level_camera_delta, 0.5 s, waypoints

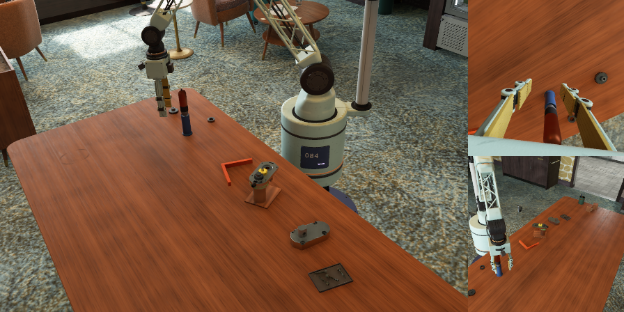R -367 1008 1867, 0 100 -2, 11 2 99, 77. Base. Camera 1161, -3 57 82, 100 6 0

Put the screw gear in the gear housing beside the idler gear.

R516546677502550500498 B500500500
